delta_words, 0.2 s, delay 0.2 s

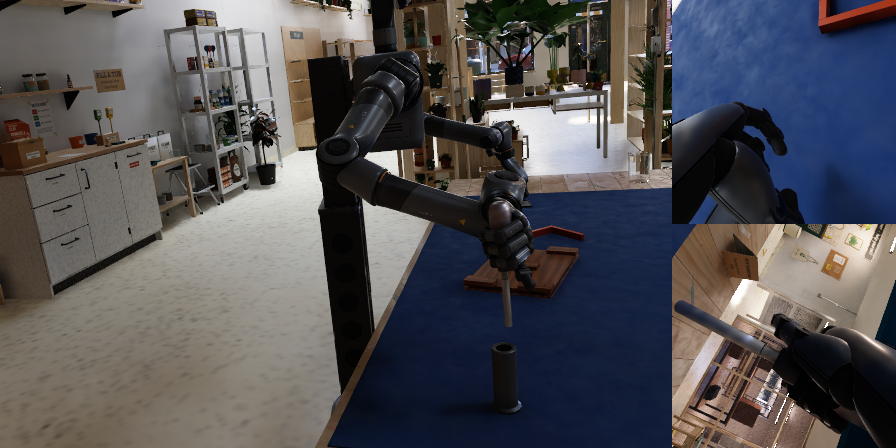R 187 314 872, -78 24 -58, 59 -4 -81, 0, tips 67 96 79, 24 42 84, 6 35 76, -12 31 71. L 537 500 2024, -30 92 25, -84 -38 39, 21, tips 17 -21 107, 26 -73 109, 6 -44 75, -13 -40 67. Base. Camera 576, -3 25 97, 99 11 0

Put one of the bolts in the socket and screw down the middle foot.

R up 1 tipaway 0t500500500i500499496m500501493r500502493 L right 32 down 12 away 92 tipnear 7 cw 4 tipright 4 close 7t500498500i500508500m500500500r500500500 B500500500
